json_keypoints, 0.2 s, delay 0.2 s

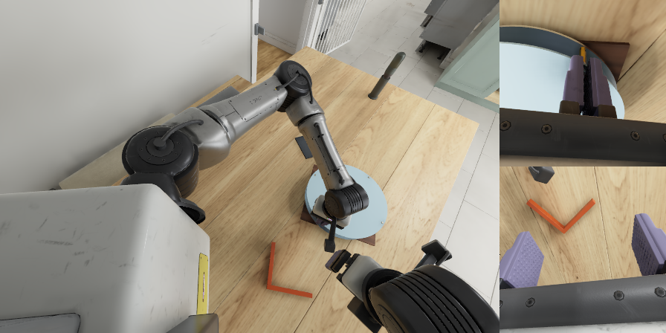R 363 38 274, 14 11 -98, 64 -77 0, 94. L 412 207 63, 0 -1 -100, -84 55 0, 4. Base. Camera 166 66 683, 4 49 -87, 100 -8 0
{"right": {"points": [346.6, 24.7, 392.4, 326.2, 82.0, 274.4, 399.5, -5.3, 274.3]}, "left": {"points": [412.0, 207.9, 183.2, 401.5, 213.8, 63.1, 422.1, 200.4, 63.2]}, "base": [0.0, 0.0, 0.000]}

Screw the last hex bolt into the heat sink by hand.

{"right": {"points": [346.0, 24.4, 392.0, 325.5, 81.7, 273.9, 398.8, -5.6, 273.8]}, "left": {"points": [412.5, 207.5, 183.2, 410.8, 216.9, 63.1, 412.9, 197.0, 63.2]}}
